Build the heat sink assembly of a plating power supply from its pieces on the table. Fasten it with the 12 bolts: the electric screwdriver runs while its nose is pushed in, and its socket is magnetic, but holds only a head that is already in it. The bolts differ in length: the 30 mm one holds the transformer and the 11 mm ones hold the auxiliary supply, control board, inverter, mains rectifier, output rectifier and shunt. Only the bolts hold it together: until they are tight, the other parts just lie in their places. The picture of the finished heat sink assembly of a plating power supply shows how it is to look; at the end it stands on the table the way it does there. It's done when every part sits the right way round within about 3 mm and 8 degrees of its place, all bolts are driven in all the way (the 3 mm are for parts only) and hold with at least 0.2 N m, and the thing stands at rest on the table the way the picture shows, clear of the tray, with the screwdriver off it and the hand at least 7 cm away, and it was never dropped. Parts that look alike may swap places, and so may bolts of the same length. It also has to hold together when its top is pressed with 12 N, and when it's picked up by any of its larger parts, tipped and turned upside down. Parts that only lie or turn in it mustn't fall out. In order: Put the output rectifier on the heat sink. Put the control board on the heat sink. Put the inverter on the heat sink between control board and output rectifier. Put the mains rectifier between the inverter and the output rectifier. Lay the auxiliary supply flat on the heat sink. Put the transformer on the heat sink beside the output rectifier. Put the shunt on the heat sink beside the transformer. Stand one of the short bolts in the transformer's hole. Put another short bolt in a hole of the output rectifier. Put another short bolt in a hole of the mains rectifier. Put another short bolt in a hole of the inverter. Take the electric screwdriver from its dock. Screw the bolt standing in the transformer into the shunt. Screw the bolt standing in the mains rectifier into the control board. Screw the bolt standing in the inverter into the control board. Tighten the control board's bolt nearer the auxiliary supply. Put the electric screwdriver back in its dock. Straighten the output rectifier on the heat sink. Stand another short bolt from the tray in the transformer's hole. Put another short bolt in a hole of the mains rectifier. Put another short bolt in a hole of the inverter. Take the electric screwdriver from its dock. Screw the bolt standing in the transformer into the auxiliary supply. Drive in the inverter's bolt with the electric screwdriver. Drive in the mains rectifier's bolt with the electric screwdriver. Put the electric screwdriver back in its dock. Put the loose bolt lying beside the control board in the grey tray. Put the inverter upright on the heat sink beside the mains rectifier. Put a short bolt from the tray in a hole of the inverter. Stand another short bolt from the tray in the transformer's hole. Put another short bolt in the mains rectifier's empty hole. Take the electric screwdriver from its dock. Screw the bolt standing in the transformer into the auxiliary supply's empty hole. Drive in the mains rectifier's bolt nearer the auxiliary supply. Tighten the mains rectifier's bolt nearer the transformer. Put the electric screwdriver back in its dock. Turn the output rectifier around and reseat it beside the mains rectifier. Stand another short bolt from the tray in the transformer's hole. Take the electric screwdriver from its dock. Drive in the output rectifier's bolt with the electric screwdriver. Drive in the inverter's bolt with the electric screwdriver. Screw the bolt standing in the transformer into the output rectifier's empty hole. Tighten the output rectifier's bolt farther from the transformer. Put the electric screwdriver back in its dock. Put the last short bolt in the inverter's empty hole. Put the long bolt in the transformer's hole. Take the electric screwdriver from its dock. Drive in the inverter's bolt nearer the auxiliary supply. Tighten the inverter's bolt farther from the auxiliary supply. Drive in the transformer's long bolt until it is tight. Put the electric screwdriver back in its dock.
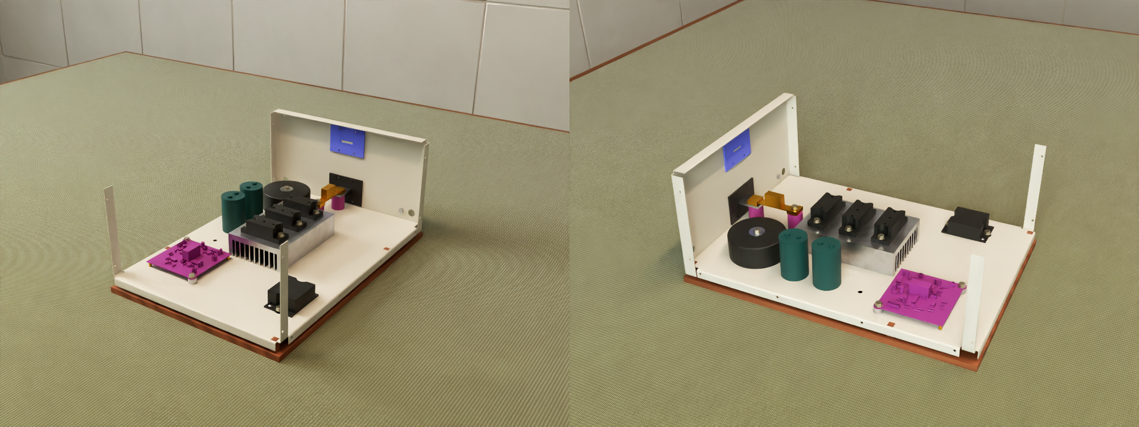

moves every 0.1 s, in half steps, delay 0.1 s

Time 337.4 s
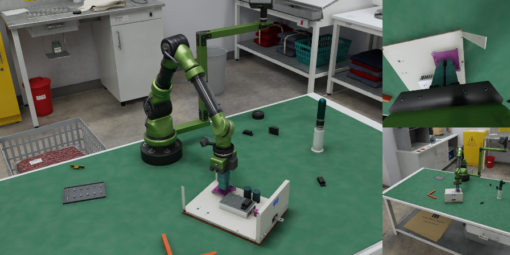C527 R520715559500600500557500582007e484602600

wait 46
R500500500502498501500
R500502500504498499500
R500502500504498499500
hold
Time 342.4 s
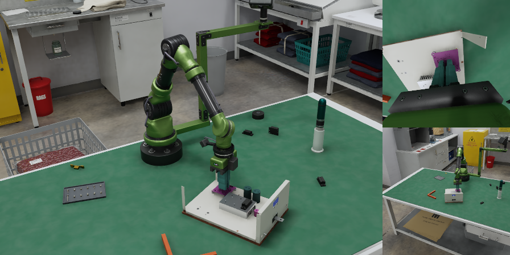C527 R520715559500600501557499582007e484603600

hold
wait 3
R498502499
R498504499
R500506500
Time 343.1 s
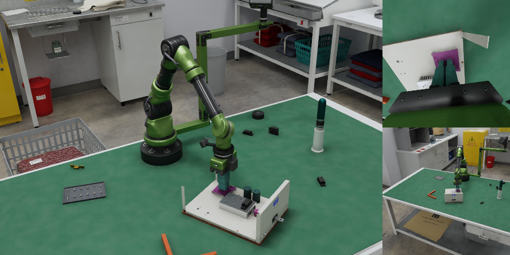C527 R520715559500600502556498583007e484603599

R500506500
R500506500
hold
R500506500
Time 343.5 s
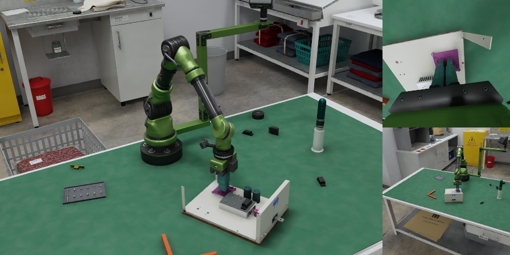C527 R520716559500600502556498583007e484603599

R500504500
hold
hold
hold
hold
hold
hold
hold
hold
hold
hold
R499502502
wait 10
R499502502500500500507
hold
hold
hold
hold
